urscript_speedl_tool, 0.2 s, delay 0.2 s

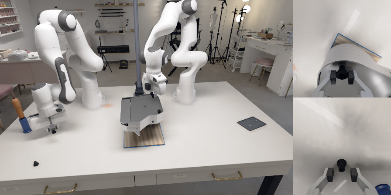R -577 663 867, 0 100 0, -83 0 -56, 33. L 32 507 994, -1 100 0, 56 0 -83, 22. Camera 695, -1 47 88, 100 2 0

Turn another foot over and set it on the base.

speedl(in_tool([0.003, -0.002, 0.002, 0.00, 0.00, 0.00]), a=5) # right
rq_move(152) # right
speedl(in_tool([0.000, 0.000, 0.000, 0.00, 0.00, 0.00]), a=5) # left
rq_move(255) # left
